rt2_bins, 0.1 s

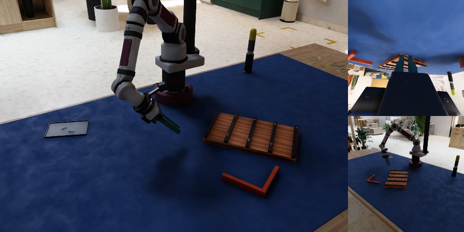R 298 -170 61, 19 66 -72, -95 30 3, 10. Camera 1036 -634 653, -72 45 -53, 52 85 1

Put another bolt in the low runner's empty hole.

0 120 116 129 119 132 106 223
